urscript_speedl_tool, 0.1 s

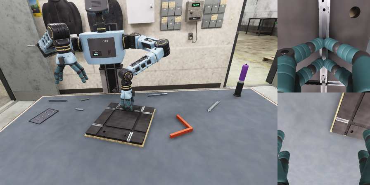R -346 259 675, 0 100 0, 100 0 -1, 112, tips 19 -66 131, 19 66 131, -19 66 131, -19 -66 131. L -93 509 772, -2 100 -4, 28 4 96, 0, tips 19 7 129, 19 -6 129, -19 -6 129, -19 7 129. Base. Camera 548, -2 46 89, 100 5 0

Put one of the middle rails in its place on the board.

speedl(in_tool([0.000, 0.000, 0.000, 0.00, 0.00, 0.00]), a=5) # right
rq_move(0) # right
set_thumb([0.000, 0.000, 0.000]) # right
set_index([0.000, 0.000, 0.000]) # right
set_middle([0.000, 0.000, 0.000]) # right
set_ring([0.000, 0.000, 0.000]) # right
speedl(in_tool([-0.004, 0.004, 0.008, 0.00, 0.00, 0.00]), a=5) # left
rq_move(255) # left
set_thumb([0.000, 0.000, 0.000]) # left
set_index([0.000, 0.000, 0.000]) # left
set_middle([0.000, 0.000, 0.000]) # left
set_ring([0.000, 0.000, 0.000]) # left
set_base([0.000, 0.000, 0.00])
